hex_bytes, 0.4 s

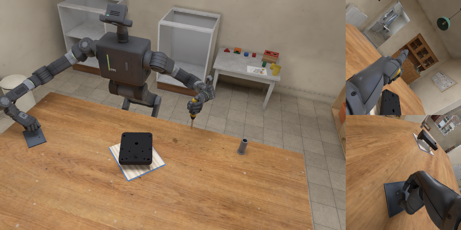R -735 1097 1094, 0 100 0, 100 0 -9, 3, tips 18 34 106, 18 60 108, 7 43 74, -9 40 66, -21 39 59. L 113 795 1038, -94 -8 -33, -34 9 94, 0, tips 66 -95 80, 22 -48 83, 5 -43 80, -11 -41 78, -29 -49 77. Base. Camera 1126, 5 65 76, 100 -7 0

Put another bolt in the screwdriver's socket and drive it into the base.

83080F86E800800800F95800800800800800800800800800800800800800800800800800800800800800FE8800800800800800800800800800800800800800800800800800800
